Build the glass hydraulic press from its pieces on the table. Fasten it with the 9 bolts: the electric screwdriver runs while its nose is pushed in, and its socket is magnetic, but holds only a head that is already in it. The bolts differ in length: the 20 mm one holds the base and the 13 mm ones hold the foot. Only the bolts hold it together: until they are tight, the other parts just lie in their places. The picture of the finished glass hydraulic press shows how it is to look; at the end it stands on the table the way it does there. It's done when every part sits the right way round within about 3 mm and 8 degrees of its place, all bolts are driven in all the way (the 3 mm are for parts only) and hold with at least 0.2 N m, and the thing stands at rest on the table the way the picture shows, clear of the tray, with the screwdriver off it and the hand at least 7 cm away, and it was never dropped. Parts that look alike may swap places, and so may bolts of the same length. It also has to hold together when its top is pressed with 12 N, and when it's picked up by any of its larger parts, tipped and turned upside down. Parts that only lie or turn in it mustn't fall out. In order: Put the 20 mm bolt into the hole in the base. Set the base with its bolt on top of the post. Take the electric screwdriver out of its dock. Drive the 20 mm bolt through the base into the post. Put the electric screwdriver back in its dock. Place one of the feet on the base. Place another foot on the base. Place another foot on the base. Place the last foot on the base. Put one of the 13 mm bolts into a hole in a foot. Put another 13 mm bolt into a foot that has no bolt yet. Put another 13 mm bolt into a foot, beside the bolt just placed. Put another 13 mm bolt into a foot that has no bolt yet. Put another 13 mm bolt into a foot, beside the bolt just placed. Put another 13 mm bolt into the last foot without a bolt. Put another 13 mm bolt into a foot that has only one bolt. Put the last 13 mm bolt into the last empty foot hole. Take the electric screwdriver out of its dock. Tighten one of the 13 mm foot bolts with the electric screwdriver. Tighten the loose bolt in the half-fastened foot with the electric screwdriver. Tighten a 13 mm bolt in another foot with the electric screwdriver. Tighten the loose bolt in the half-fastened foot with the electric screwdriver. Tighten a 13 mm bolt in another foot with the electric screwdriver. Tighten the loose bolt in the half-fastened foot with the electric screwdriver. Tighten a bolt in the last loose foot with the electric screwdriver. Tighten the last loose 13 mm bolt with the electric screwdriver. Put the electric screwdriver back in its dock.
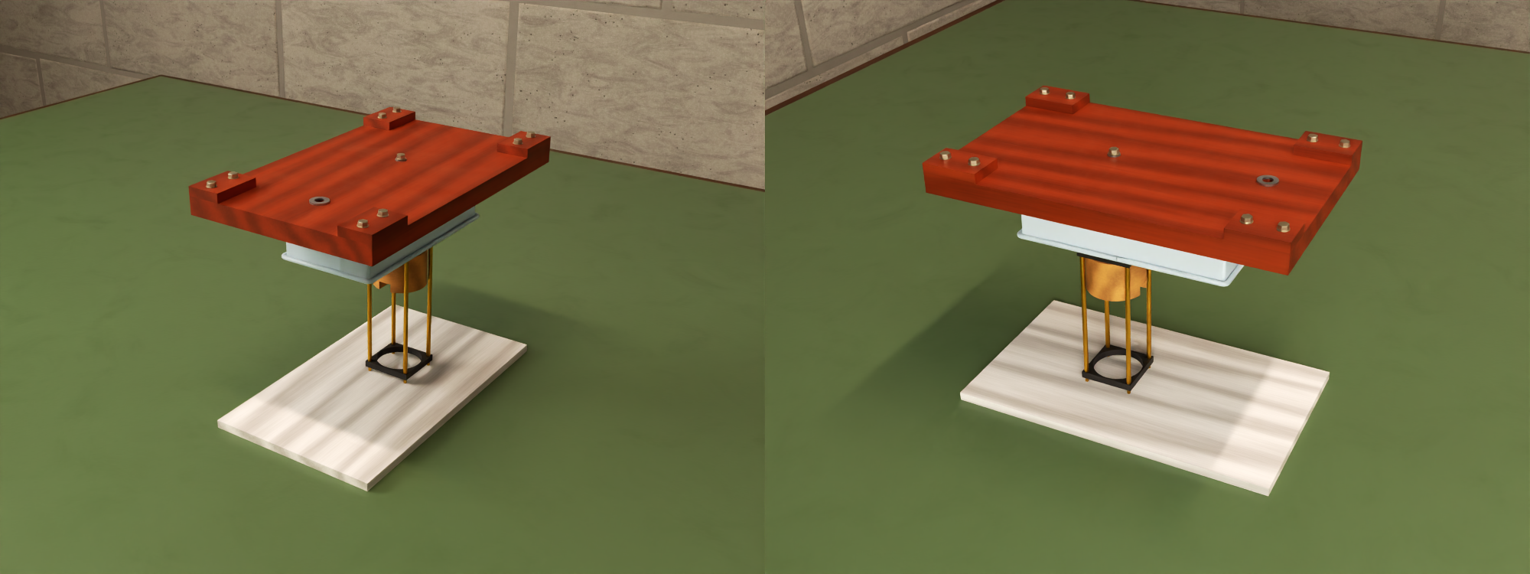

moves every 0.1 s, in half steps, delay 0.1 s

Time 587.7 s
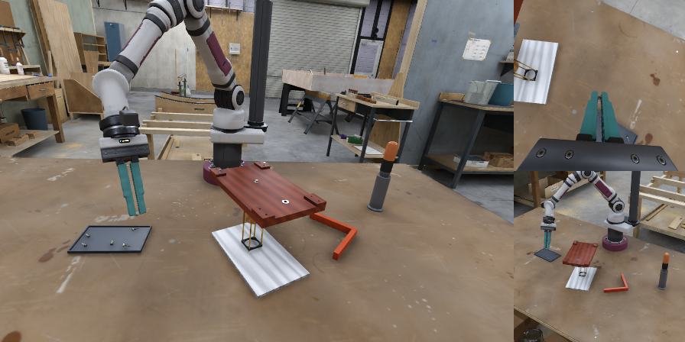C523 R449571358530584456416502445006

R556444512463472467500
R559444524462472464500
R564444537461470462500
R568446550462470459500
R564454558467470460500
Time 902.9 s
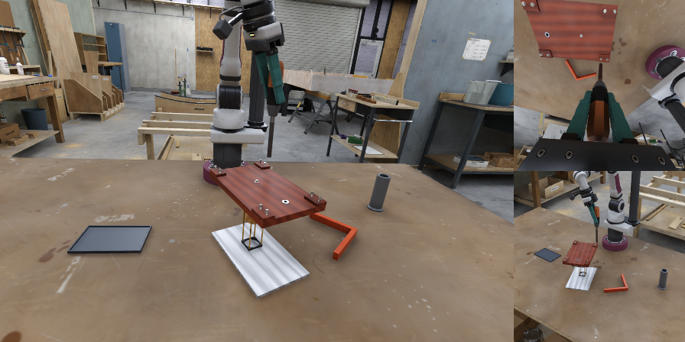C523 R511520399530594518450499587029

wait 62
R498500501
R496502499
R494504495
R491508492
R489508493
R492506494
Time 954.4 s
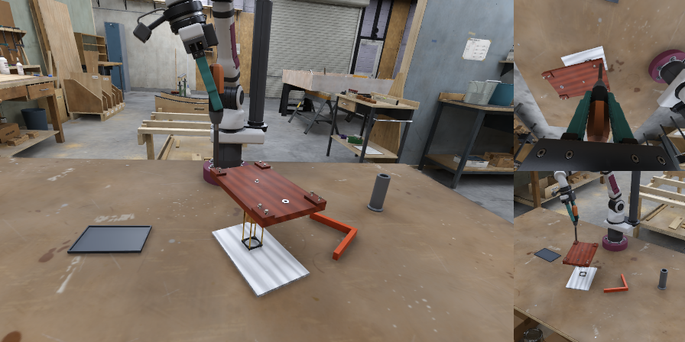C523 R481524387535593507482499598029

hold
R500504500
R500506500
hold
hold
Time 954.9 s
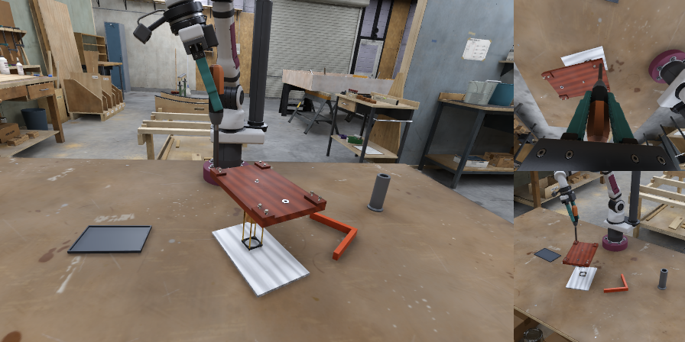C523 R481525387535593507482499598029

hold
hold
R500506500
hold
hold
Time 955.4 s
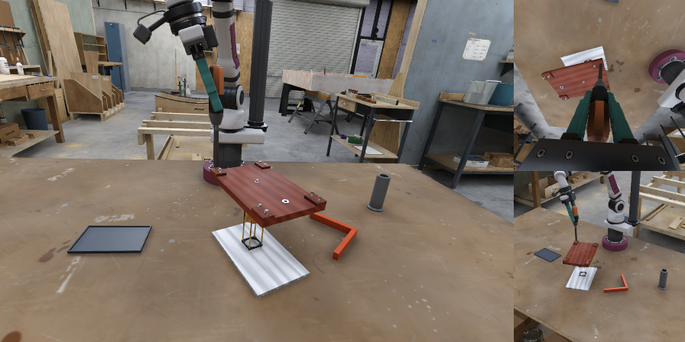C523 R481525387535593507482499598029

hold
hold
R500506500
hold
hold
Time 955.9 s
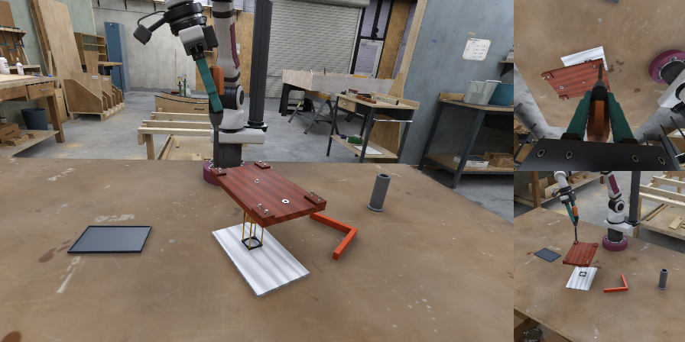C523 R481525387535593507482499598029

hold
R500506500
hold
hold
hold
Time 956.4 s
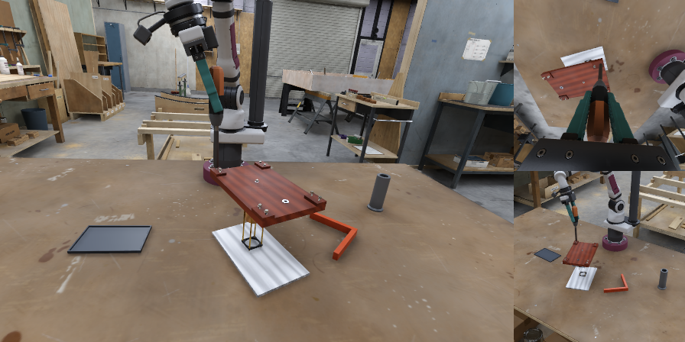C523 R481525387535593507482499598029

R500506500
hold
hold
hold
R500506500
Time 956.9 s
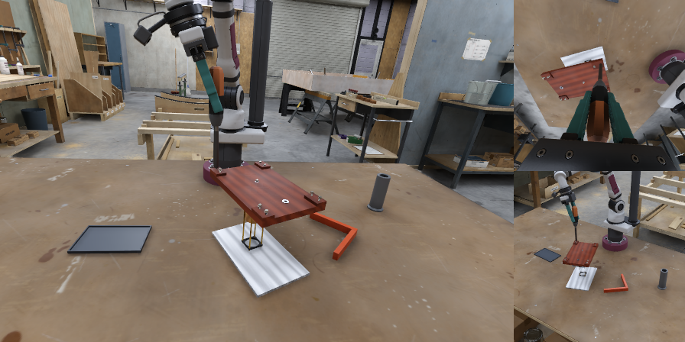C523 R481525387535593507482499598029

hold
hold
hold
R500506500
hold
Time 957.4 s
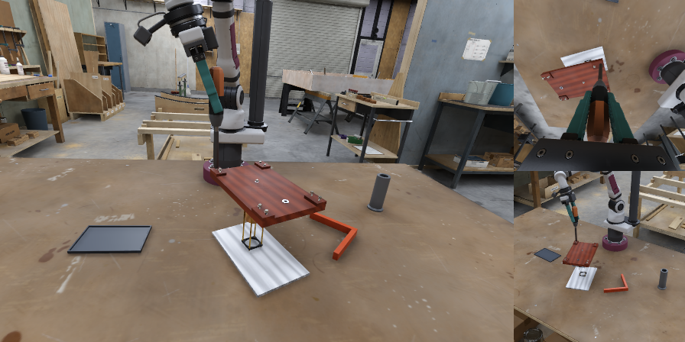C523 R481526387535593507482499598029

hold
R500506500
hold
hold
R500506500
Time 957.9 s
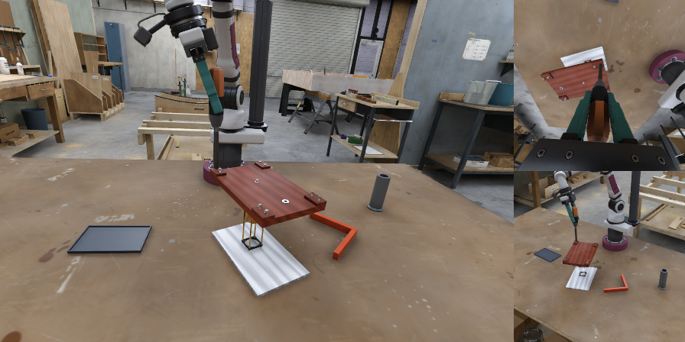C523 R481526387535593507481499598029

hold
hold
hold
hold
R500506500
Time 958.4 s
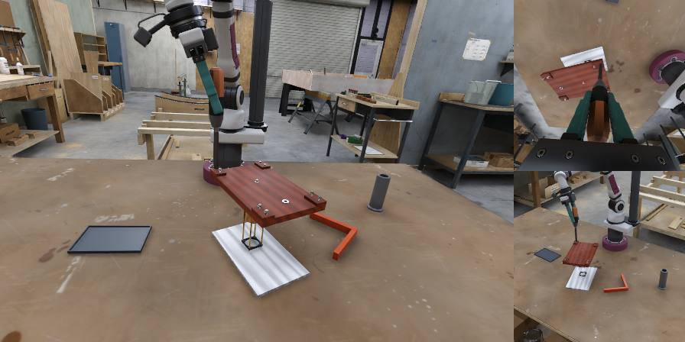C523 R481526387535593507481499598029

hold
hold
hold
hold
R500506500
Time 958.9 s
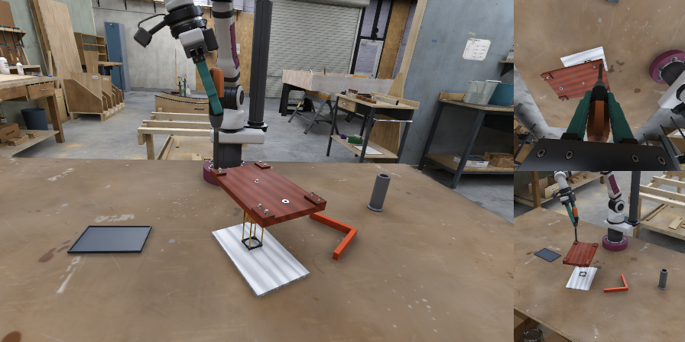C523 R481526387535593507481499598029

hold
hold
hold
hold
hold
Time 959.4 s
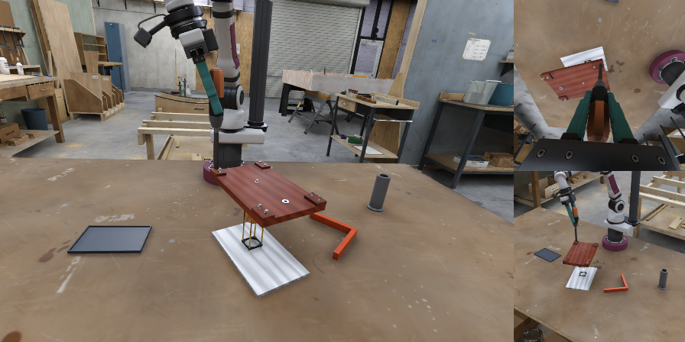C523 R481526387535593507481499598029

R498506501
hold
hold
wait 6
R500502500
R498500501
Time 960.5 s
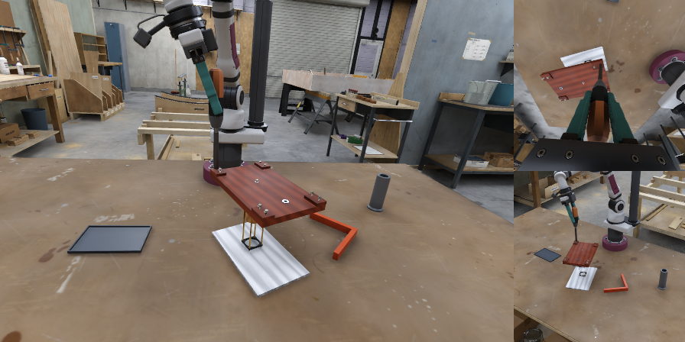C523 R481526387535593507481499598029

R498500501
R496500501
R496498501
hold
hold
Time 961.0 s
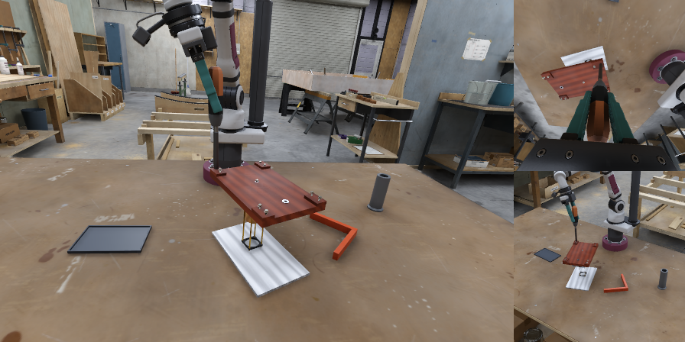C523 R481525387536593507481500598029

R498498501
hold
R496496501
hold
hold
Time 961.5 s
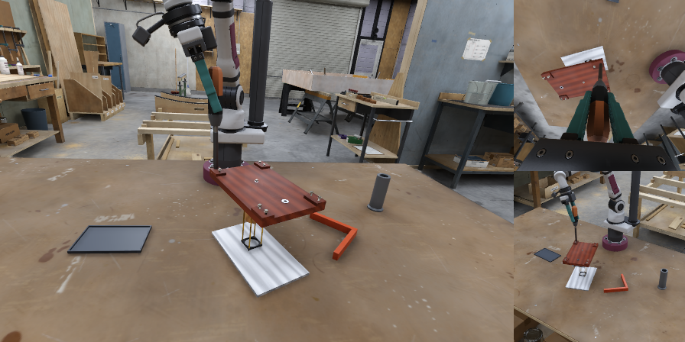C523 R480525387535593507481500598029

R500494500
R500492500
hold
R501494502
R501492502
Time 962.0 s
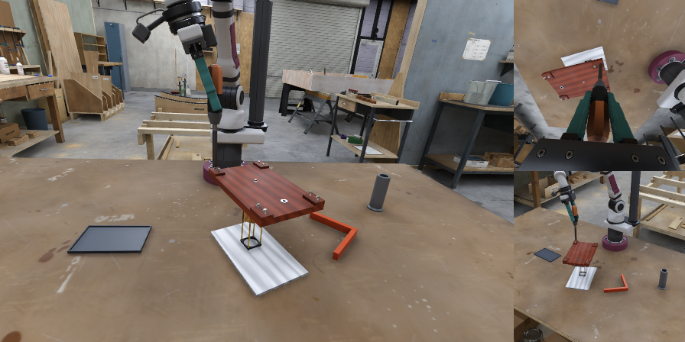C523 R480525387534594507481499598029

R500490500
hold
hold
hold
hold
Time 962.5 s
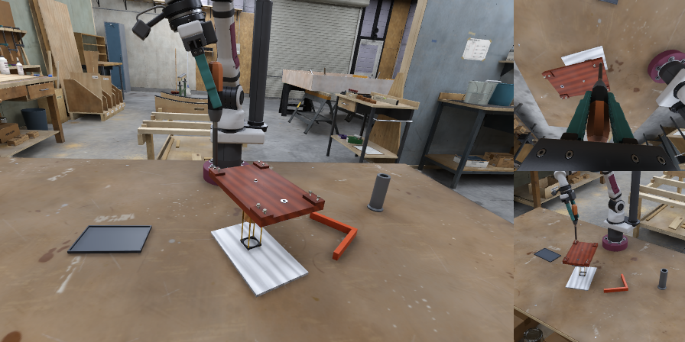C523 R480523388535594507481499598029

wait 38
R500496500
R500494500
R505492496
R512490490
R517490487500498500500
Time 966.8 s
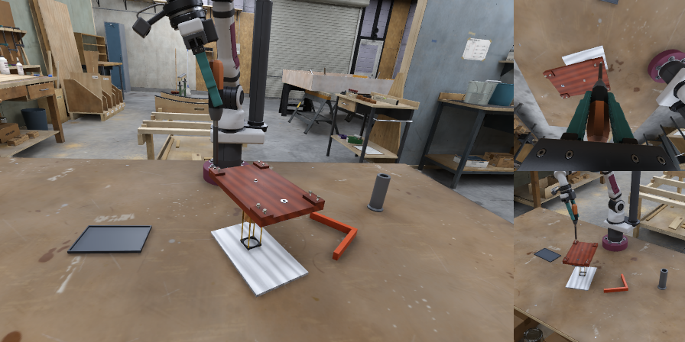C523 R481522387534594507482499598029

R520492483
R519494486
R514496490499498498500
R506498494
R501498498500500500500
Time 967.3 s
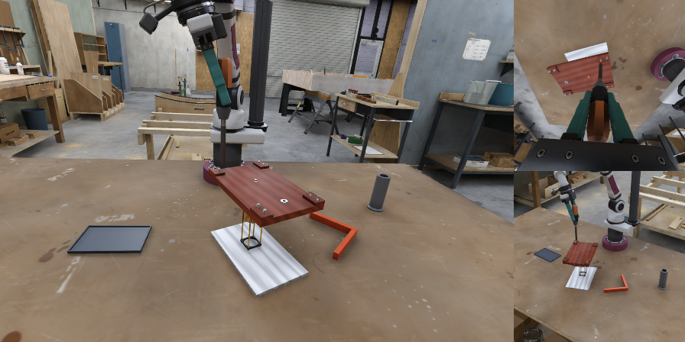C523 R485521384534594508480499598029

hold
hold
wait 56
R499500498
R498502499
R493506498
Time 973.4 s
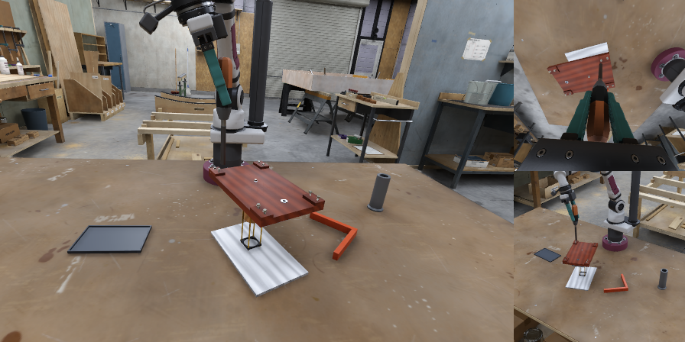C523 R485521383534594508480499598029

R489508499
R491508499
R493506498
hold
hold
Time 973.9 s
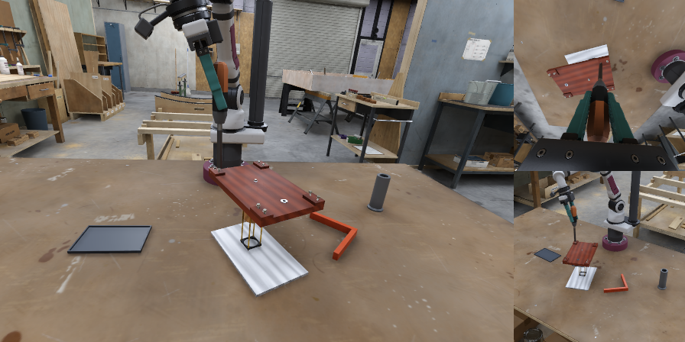C523 R483523383534594508480499598029

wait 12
R500500500
R499504502
R499506502
R498506501
R500506500
hold
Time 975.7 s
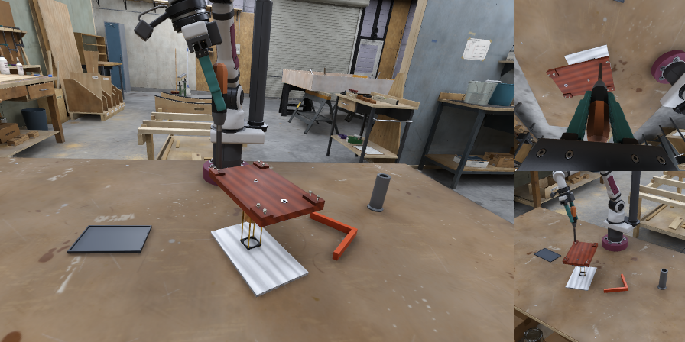C523 R483524383535594508480499598029

R500506500
hold
hold
hold
R500504500
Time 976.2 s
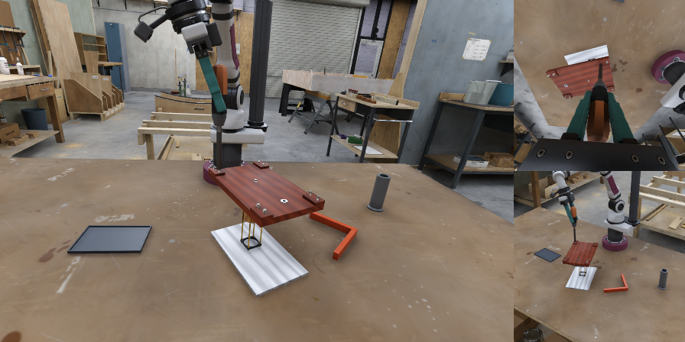C523 R483524383534594508480499598029

R500506500
hold
hold
R500506500
hold
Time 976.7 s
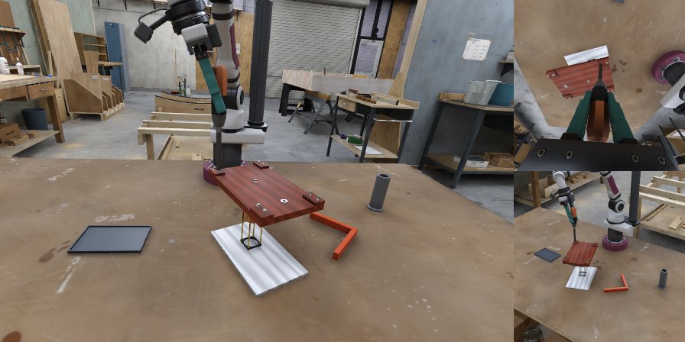C523 R483525383534594508480499598029

hold
hold
R500506500
hold
hold
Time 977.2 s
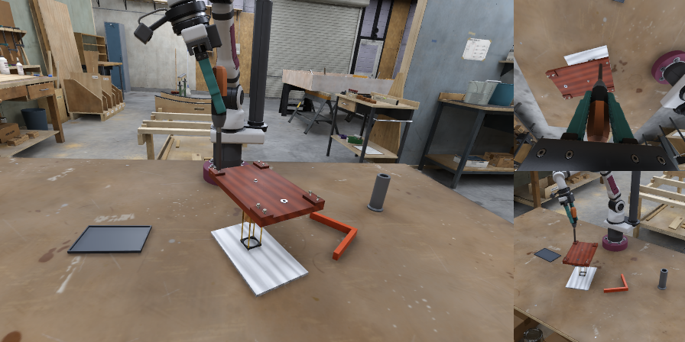C523 R483525383534594508480499598029

R500506500
hold
hold
R502506499
hold
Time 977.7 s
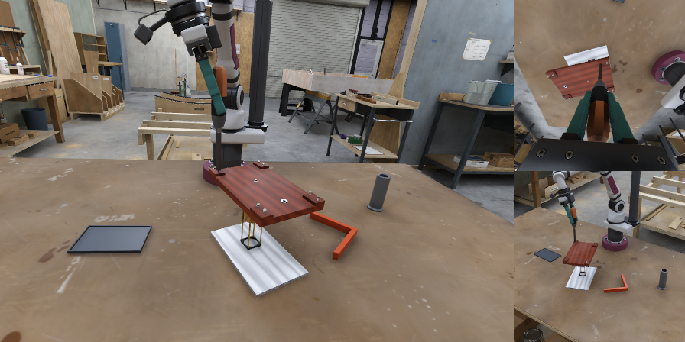C523 R483525383534594508480499598029

R500506500
R500506500
hold
hold
R501508502
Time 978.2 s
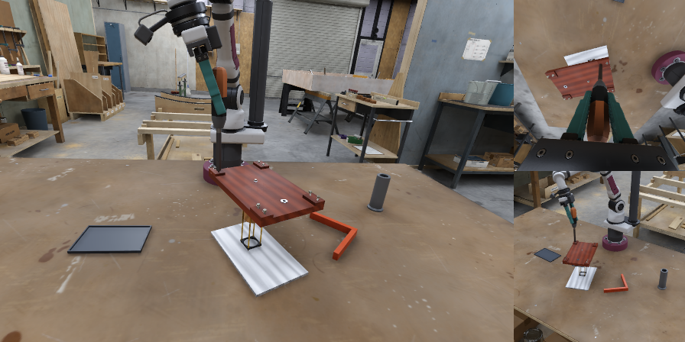C523 R483525383534594508480499598029

hold
R500506500
hold
hold
hold
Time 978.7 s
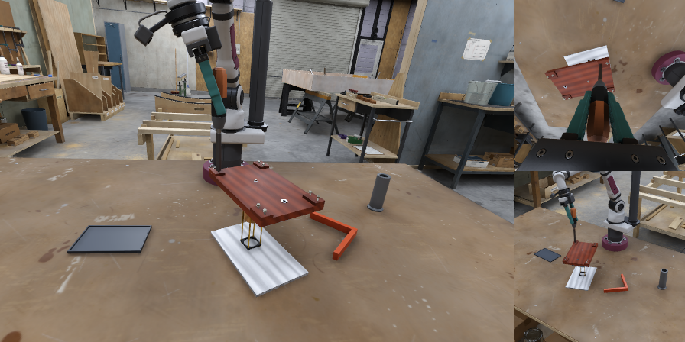C523 R483526383534594508480499598029

hold
R500508500
hold
hold
hold
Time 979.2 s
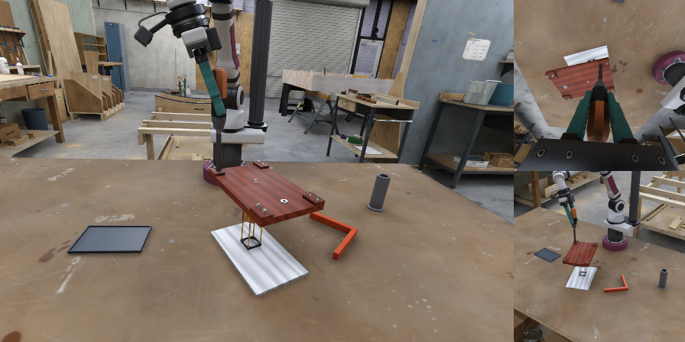C523 R483526383534594508480499598029

hold
hold
hold
hold
hold
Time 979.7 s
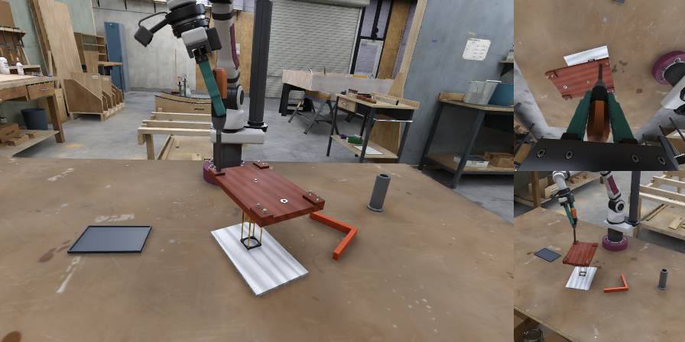C523 R483526383534594508480499598029

hold
hold
R500508500
hold
R500506500
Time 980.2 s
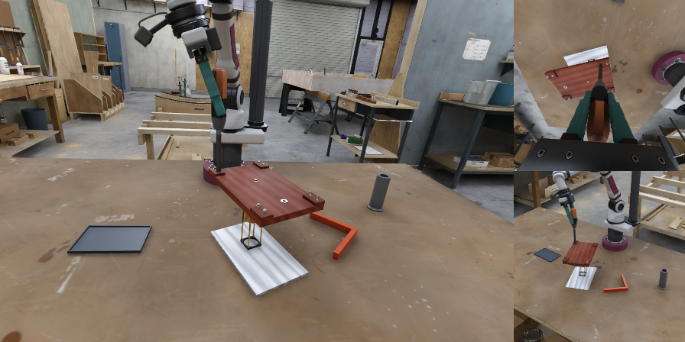C523 R483526383534594508480499598029

hold
hold
hold
hold
R500508500
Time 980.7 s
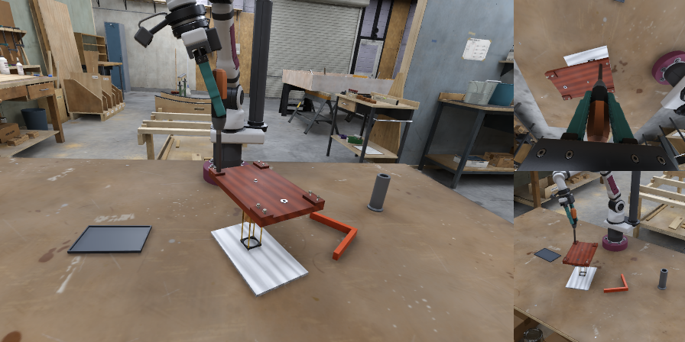C523 R483526383534594508480499598029

hold
R500506500
hold
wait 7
R500504500
R500502500
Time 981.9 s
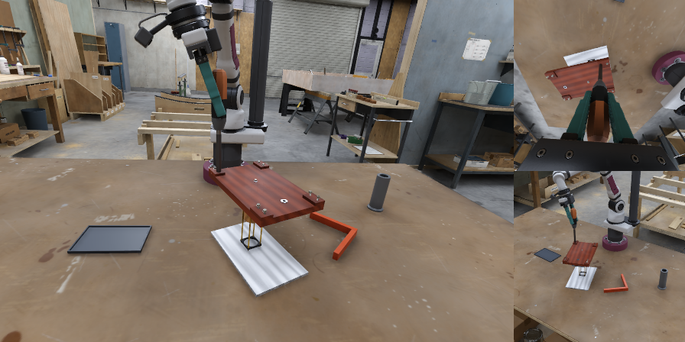C523 R483526383534594508480499598029

R498500501
R498500501
R498500501
R498500501
R498500501
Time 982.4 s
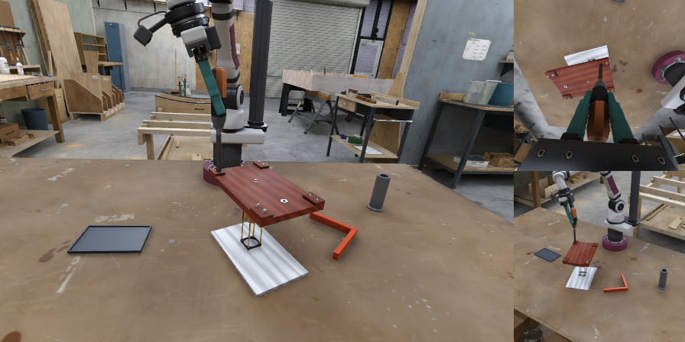C523 R483525383535593508480500598029

R498500501
hold
R498498501
hold
R496496501
hold
R498494501
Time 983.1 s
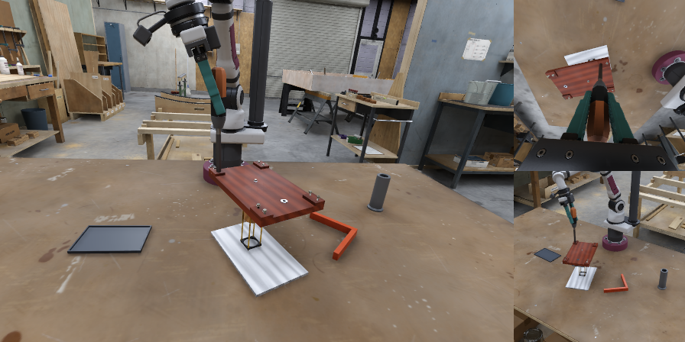C523 R482525383535593507480500598029

R500492500
R498492501
R498492501
R500492500
R502490499
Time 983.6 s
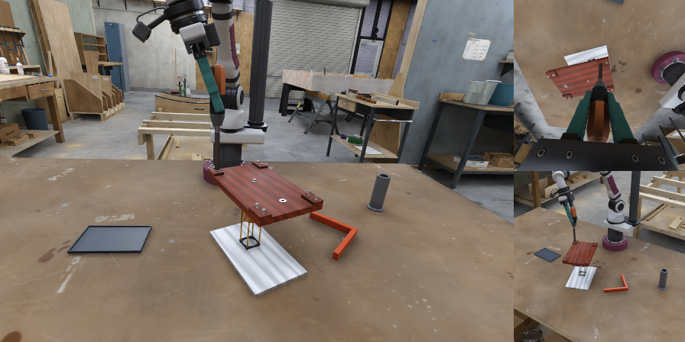C523 R482524383534594508480499598029

hold
hold
hold
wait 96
R500496500
R502492499
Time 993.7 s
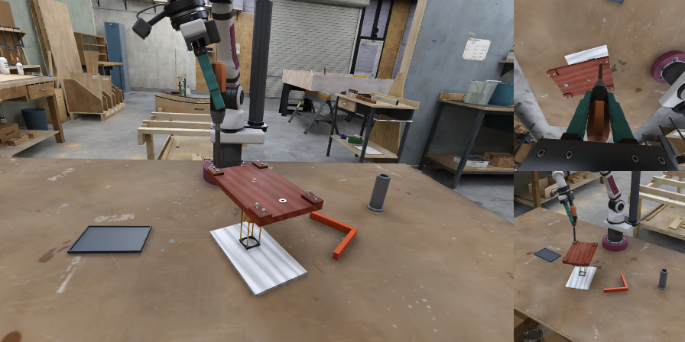C523 R482523383534594508480499598029

R507484489500504500500
R516478476500510500500
R526476456500520500500
R540478438499528498500
R548484423499532498500
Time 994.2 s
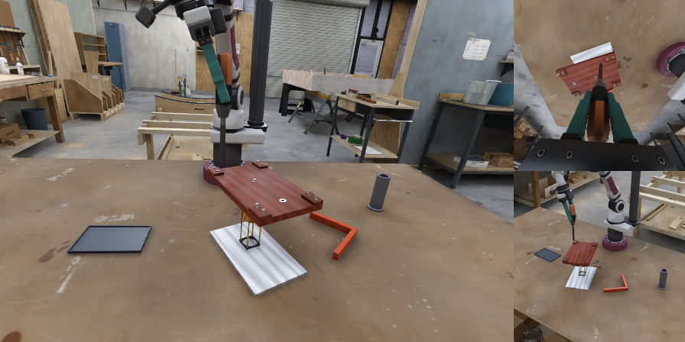C523 R486518377534594505490499599029

R552490415498536499500
R553498413498538499500
R553504413498538499500
R547510421498534499500
R540514433498528499500
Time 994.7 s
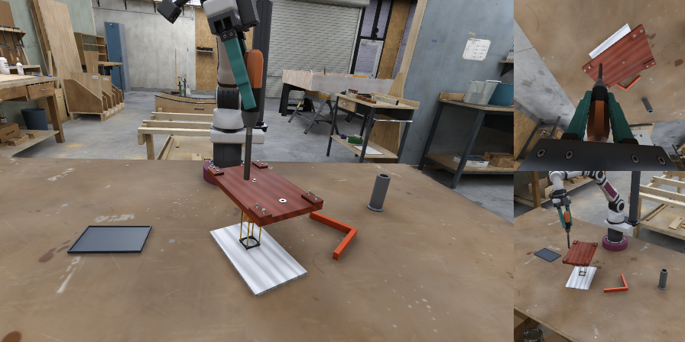C523 R500518355534594494521498598029

R530512453498520499500
R518510471498514499500
R509504487
R503502495
hold
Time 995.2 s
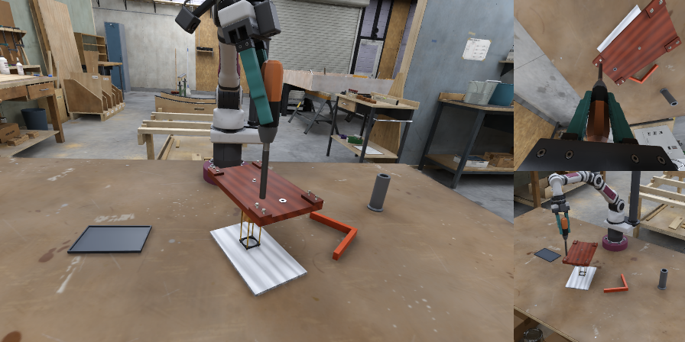C523 R505521347533594489534499594029

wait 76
R498500501
R494504502
R490506503
R489508503
R490506503
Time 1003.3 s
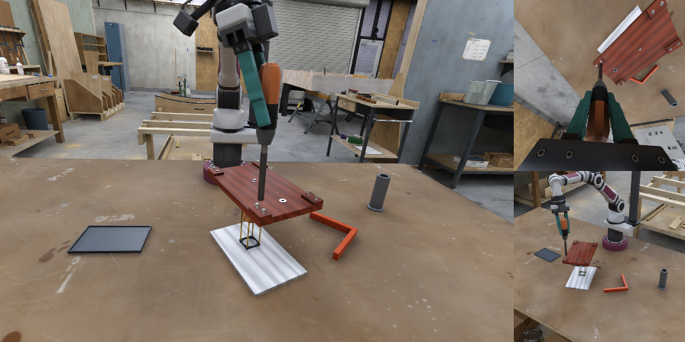C523 R504522347533594489534499594029

R494502502
hold
hold
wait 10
R500500500
R500504500
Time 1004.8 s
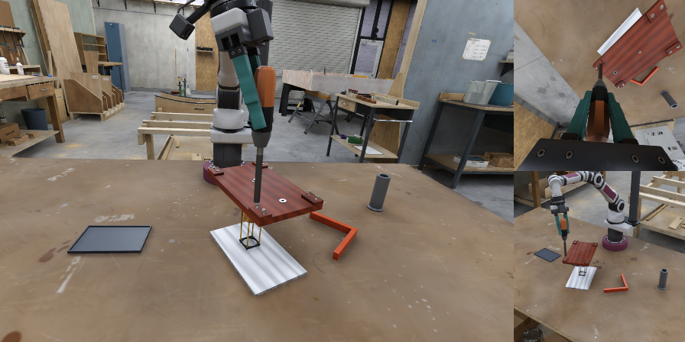C523 R503523347533594489534499594029

R500504500
R500504500
R500504500
R500504500
R498504501
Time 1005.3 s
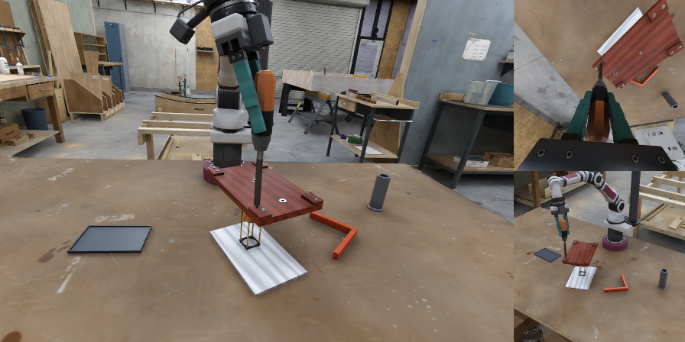C523 R503524347533594489534499594029

R498504501
R498506501
R500506500
hold
R499506498
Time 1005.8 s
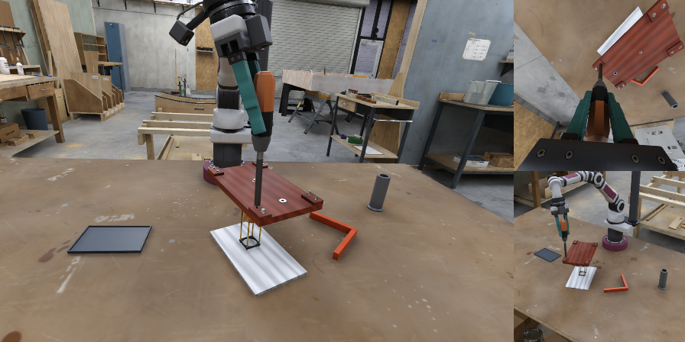C523 R503524347534593489534499594029

hold
hold
R500506500
R500508500
hold
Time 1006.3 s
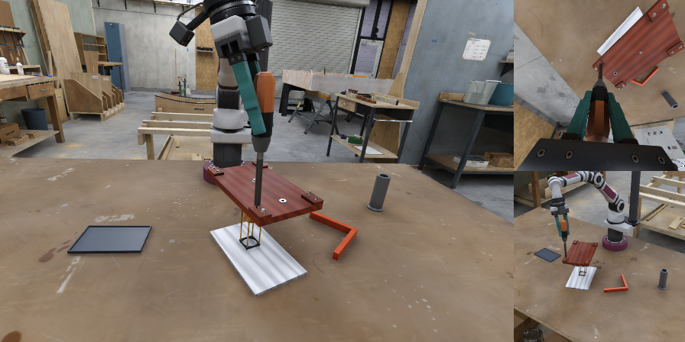C523 R503525347534593489534499594029

hold
hold
hold
hold
hold
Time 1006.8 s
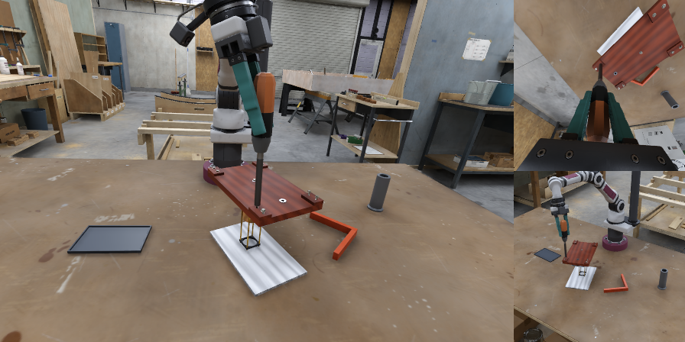C523 R503525347534593489534499594029

hold
hold
R498508501
hold
hold
